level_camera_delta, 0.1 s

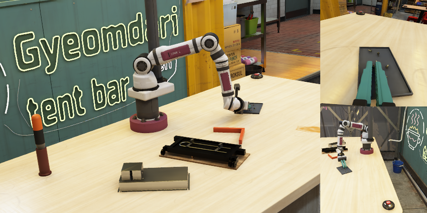R 363 730 2135, 44 36 82, 88 -1 -47, 6. Camera 748, -2 31 95, 100 7 0

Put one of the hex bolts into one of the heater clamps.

R493480487489494490499
